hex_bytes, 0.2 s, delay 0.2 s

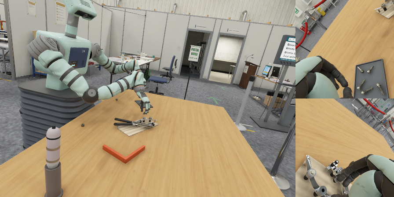R 28 371 915, 0 100 0, 55 0 -84, 23, tips 13 22 104, 20 57 105, 6 58 105. L -5 337 1275, 0 100 0, -89 0 45, 0, tips 15 -32 90, 15 -47 91, 6 -37 62. Base. Camera 449, 4 30 95, 99 -14 0

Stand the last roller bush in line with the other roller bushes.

7F67FC800800800800B5E800800800800800800800800800800800800800800800FFF800800800800800800800800800800800800
